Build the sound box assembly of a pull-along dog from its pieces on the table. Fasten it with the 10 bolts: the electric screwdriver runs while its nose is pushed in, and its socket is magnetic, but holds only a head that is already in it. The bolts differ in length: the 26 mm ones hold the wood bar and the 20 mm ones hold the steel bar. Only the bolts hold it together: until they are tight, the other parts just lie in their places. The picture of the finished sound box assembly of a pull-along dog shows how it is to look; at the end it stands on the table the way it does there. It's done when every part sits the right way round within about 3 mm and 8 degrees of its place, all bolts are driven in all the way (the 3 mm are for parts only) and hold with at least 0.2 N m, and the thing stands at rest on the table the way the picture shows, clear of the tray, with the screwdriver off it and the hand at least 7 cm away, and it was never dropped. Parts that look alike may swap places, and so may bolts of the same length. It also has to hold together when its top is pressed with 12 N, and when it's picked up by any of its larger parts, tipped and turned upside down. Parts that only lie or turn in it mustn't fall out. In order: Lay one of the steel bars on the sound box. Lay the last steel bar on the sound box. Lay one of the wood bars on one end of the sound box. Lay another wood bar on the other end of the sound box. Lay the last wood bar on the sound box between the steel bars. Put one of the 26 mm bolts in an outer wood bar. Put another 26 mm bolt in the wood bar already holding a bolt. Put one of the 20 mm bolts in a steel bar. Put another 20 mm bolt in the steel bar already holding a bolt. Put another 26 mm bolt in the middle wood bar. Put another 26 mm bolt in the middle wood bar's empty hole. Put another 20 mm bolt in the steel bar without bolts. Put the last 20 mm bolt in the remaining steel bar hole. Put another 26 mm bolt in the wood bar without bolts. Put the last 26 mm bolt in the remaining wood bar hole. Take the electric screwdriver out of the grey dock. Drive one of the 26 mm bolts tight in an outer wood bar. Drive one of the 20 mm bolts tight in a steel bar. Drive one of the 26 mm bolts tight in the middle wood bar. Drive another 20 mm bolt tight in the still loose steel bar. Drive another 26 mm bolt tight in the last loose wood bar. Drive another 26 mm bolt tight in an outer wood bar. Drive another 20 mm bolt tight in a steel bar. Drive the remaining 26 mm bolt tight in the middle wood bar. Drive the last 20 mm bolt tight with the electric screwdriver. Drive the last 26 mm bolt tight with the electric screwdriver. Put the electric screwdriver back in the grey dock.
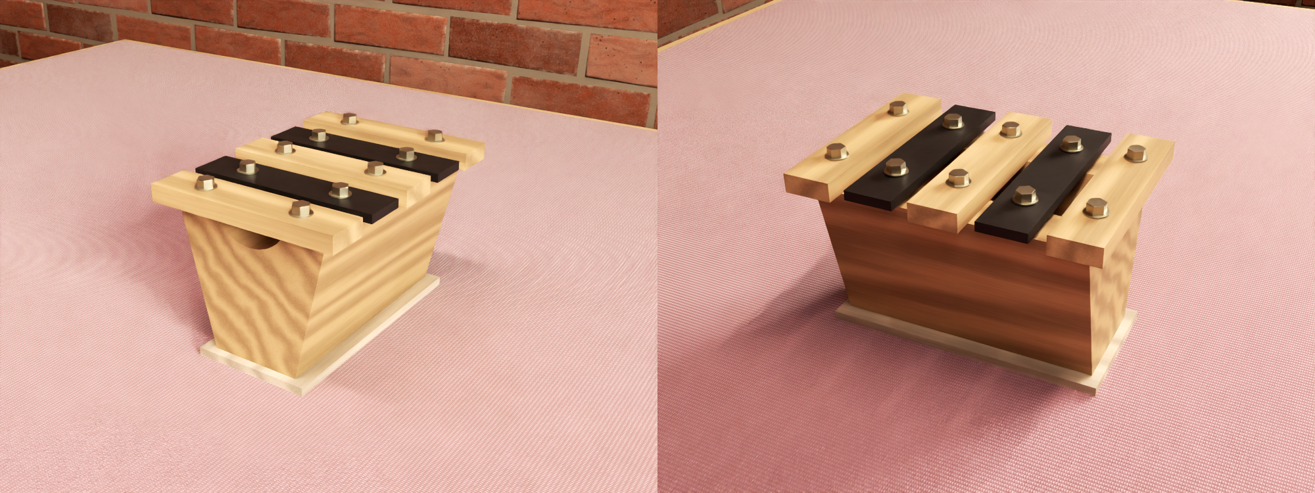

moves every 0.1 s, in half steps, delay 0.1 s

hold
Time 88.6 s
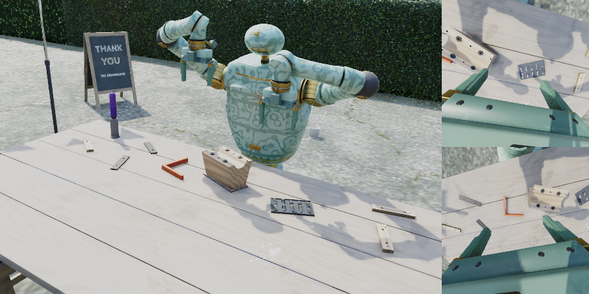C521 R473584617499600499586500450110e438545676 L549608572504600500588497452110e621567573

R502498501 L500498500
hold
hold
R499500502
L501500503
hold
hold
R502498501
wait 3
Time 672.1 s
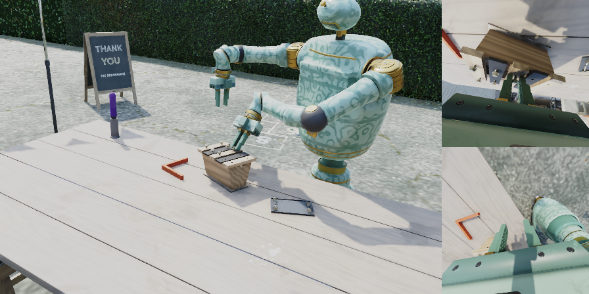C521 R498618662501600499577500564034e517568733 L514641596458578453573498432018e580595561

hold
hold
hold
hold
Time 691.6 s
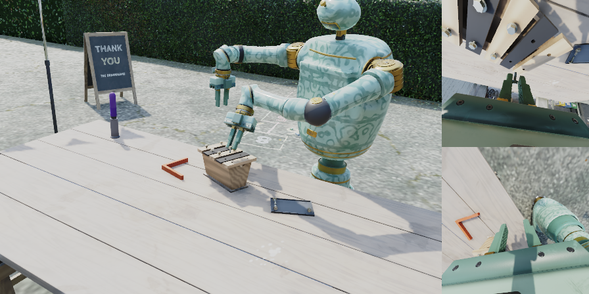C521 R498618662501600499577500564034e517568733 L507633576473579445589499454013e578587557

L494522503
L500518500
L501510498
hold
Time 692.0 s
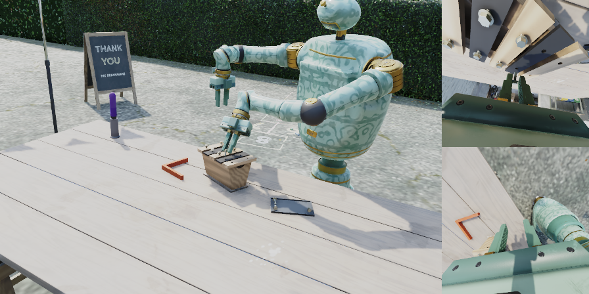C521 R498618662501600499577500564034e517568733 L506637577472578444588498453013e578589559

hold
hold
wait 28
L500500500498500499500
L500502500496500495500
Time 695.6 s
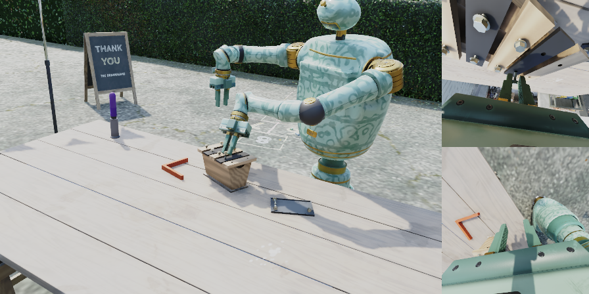C521 R498618662501600499577500564034e517568733 L505639577476577441588492454013e576589563

L502504501
hold
L500504500
hold
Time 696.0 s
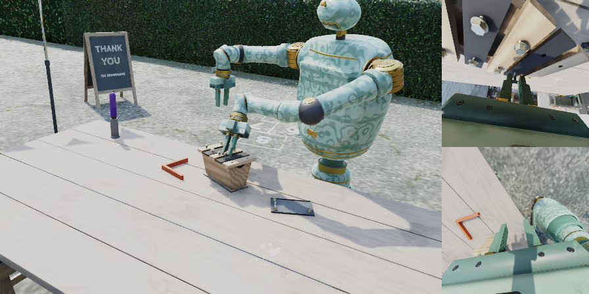C521 R498618662501600499577500564034e517568733 L505639577476577440588491454013e576589563

L500498500
hold
hold
hold
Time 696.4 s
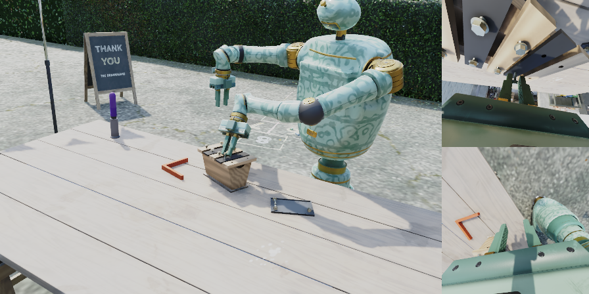C521 R498618662501600499577500564034e517568733 L505639577476577441588491454013e576589563

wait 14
L503500499
hold
hold
L501498498
hold
hold
L500500500
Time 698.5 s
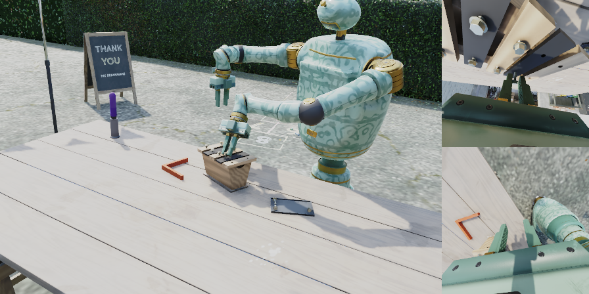C521 R498618662501600499577500564034e517568733 L505639576476577441588491453013e577589562

L501502498
hold
L502500501
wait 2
L500500500
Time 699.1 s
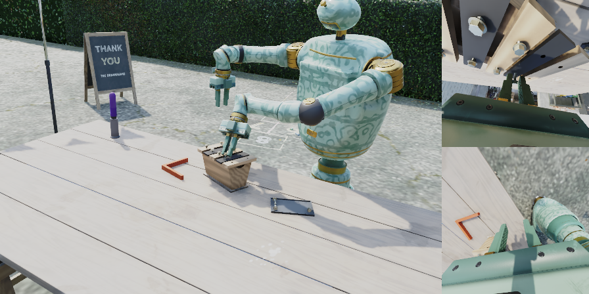C521 R498618662501600499577500564034e517568733 L506640576476577440588491454013e577589562

L500502500
L502504501
L502506501
hold
hold
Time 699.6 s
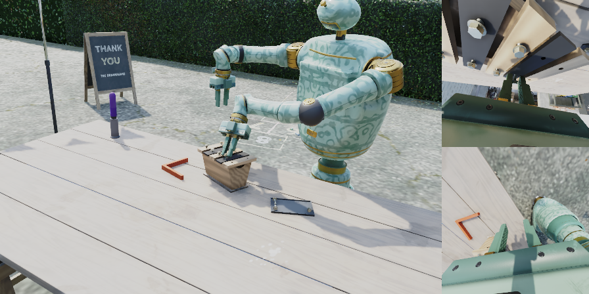C521 R498618662501600499577500564034e517568733 L505641576476577441588491454013e577590563

hold
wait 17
L500500500500500500515
L500500500500500500506
hold
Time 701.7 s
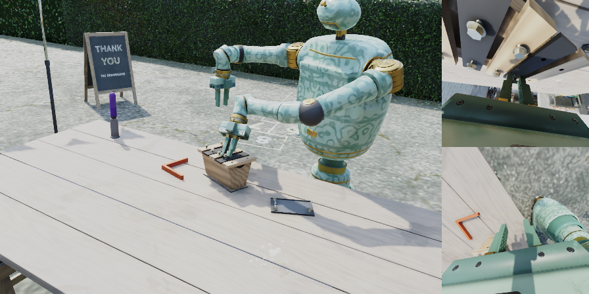C521 R498618662501600499577500564034e517568733 L505641576476577441588491454027e577590563

L503500499
hold
hold
hold
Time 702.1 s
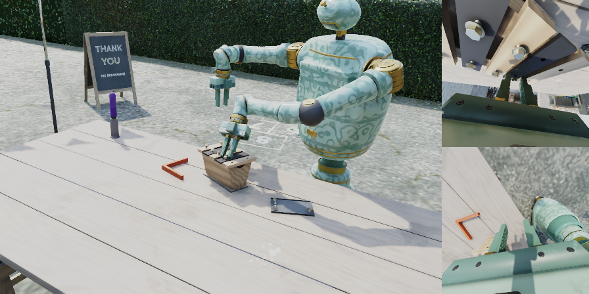C521 R498618662501600499577500564034e517568733 L506641576476577441588491454019e577590563

hold
hold
hold
hold
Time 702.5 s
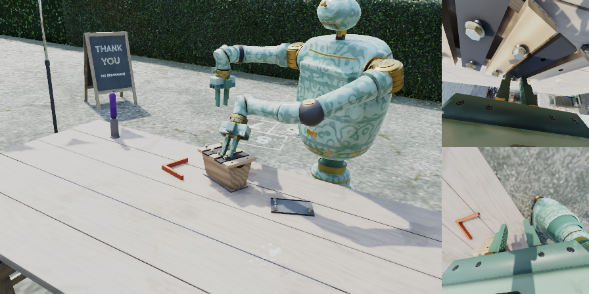C521 R498618662501600499577500564034e517568733 L506641576476577441588491454019e577590563

hold
hold
hold
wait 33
L502496501500500500504
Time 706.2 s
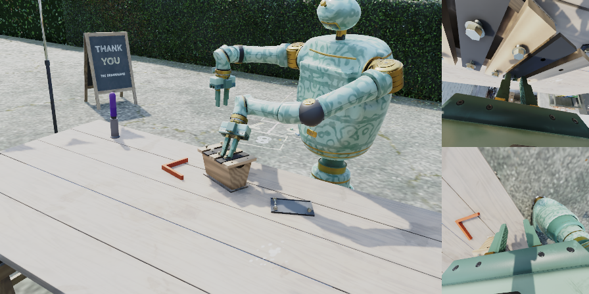C521 R498618662501600499577500564034e517568733 L506641576476577441588491454019e577590563

L501490503
L505484503
L510478503504500500500
L519476495510498499500
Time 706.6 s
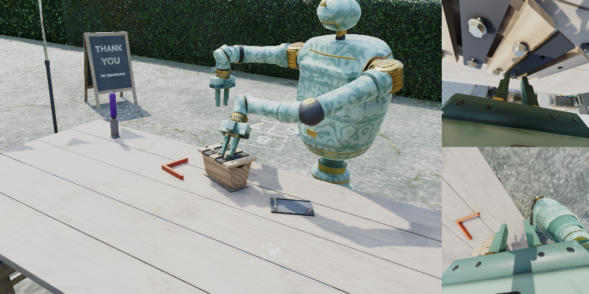C521 R498618662501600499577500564034e517568733 L506639577476577441588491453023e577589561

L534480485515496497500
L552486475523494497503
L568490463529492494500
L576494457535490492494
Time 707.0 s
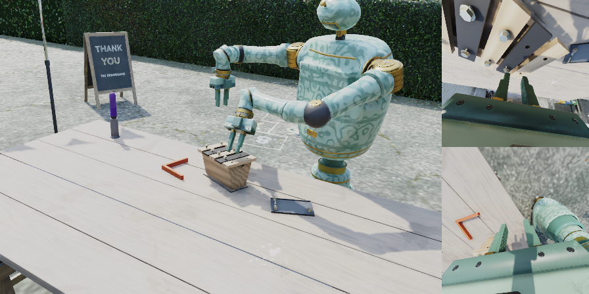C521 R498618662501600499577500564034e517568733 L514635573479585451589496455026e584589548

L580500454537488492500
L583504454540488491500
L582506455541488489500
L582506455539488488500
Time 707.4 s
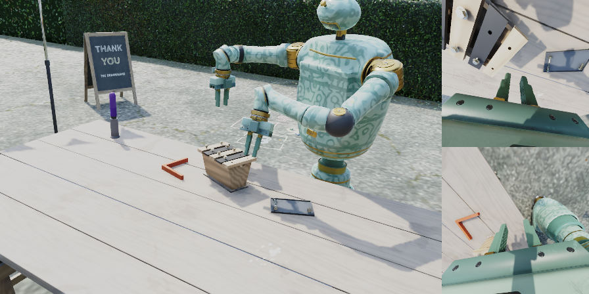C521 R498618662501600499577500564034e517568733 L531635564486596475592503462020e600590531

L580502454538488487500
L582500451539488486500
L582498451539488486500
L582504451539486486500
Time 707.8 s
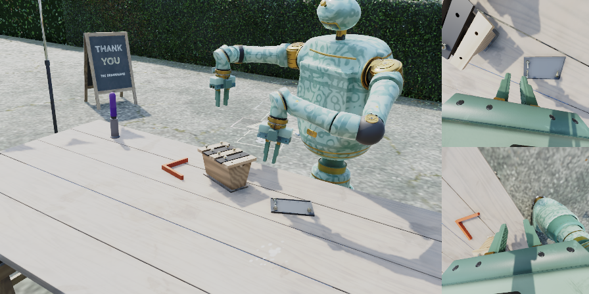C521 R498618662501600499577500564034e517568733 L546636555495600498595504470020e615590522

L576516457539486486500
L573532462538488483500e580510487
L569546469538488483500
L565558473538488483500
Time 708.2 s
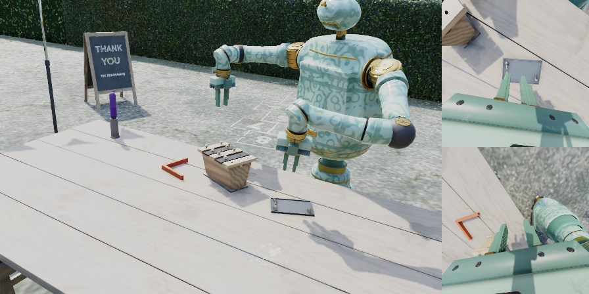C521 R498618662501600499577500564034e517568733 L564641546505596529598501480020e637591516

L558566476536488482500
L551568477533490483500
L544566477528492484500
L534560481520494489500
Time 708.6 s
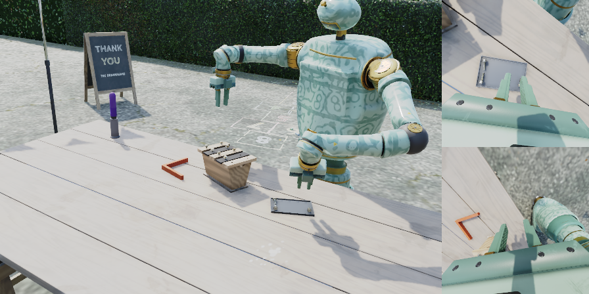C521 R498618662501600499577500564034e517568733 L575654540513584553599492488020e642595518

L524552486514496492500
L513538494510498494500
L505524499
L502512501
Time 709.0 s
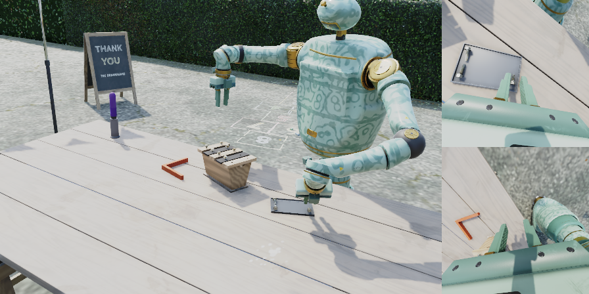C521 R498618662501600499577500564034e517568733 L580664538516577561599488489020e641598520

hold
hold
hold
hold
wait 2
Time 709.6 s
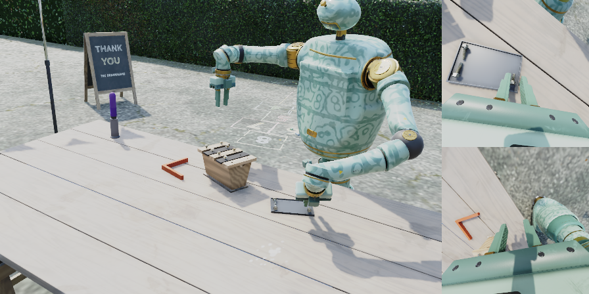C521 R498618662501600499577500564034e517568733 L580665538516577562599488489020e641599520

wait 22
L500502500
hold
L498506499500502500500
L498508499
L497510501500502500500
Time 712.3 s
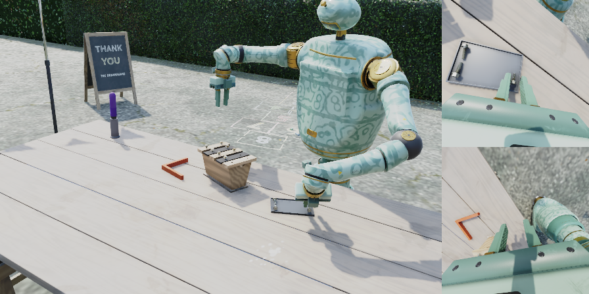C521 R498618662501600499577500564034e517568733 L580667538517577561599488488020e640600520

L499510502
L500512500
L503510499
L503508499
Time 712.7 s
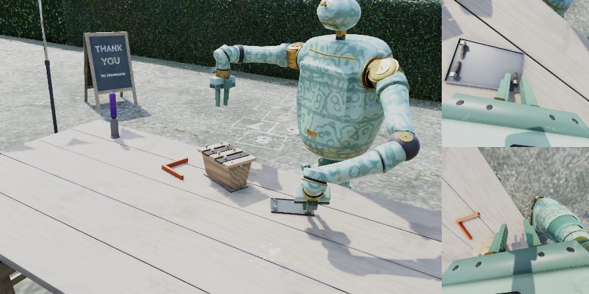C521 R498618662501600499577500564034e517568733 L579669538517577561598488487020e639601521

L503506499
L500504500
L501502498
hold
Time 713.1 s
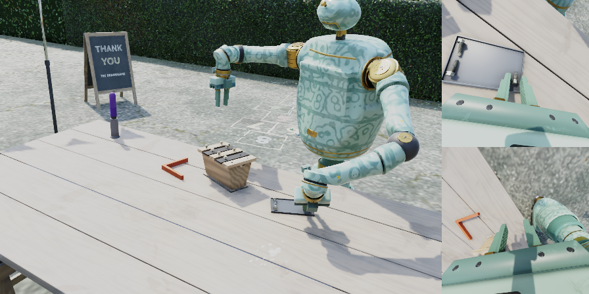C521 R498618662501600499577500564034e517568733 L580670538517577561599488488021e639601521

hold
L500500500500500500479
hold
hold
hold
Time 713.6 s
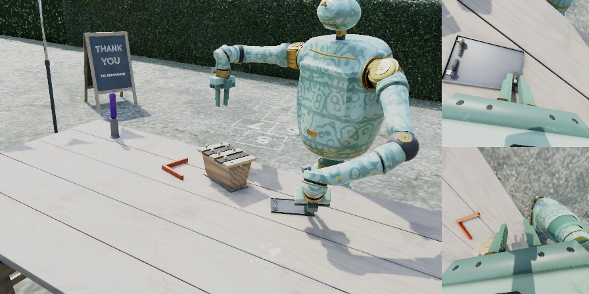C521 R498618662501600499577500564034e517568733 L580670538517577562599488488013e639601521

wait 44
L502496501
L501490503
L500476504497502501500
L496464507495502504500
